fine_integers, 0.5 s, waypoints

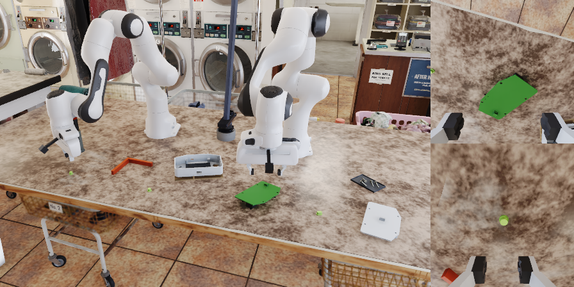R 563 -539 89, -1 0 -100, -49 -87 1, 32. L 621 319 197, 0 0 -100, 25 -97 0, 80. Camera 1658 477 808, -85 -28 -44, -31 95 0
56294,-53896,8912,30330,-8028,-112,3215,62096,31890,19716,31143,3896,-13,8000

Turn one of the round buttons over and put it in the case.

56313,-53947,8275,30351,-8020,-13,3159,62114,31926,19762,31156,3910,14,8000
